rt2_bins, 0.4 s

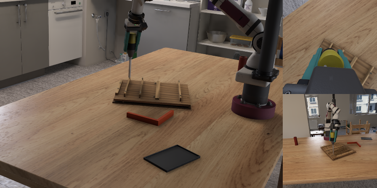R 567 31 176, 23 -19 -96, -64 -77 0, 38. Camera -309 1556 567, 44 -84 -32, -87 -49 6

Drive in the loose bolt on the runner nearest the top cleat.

0 128 128 128 128 128 128 167
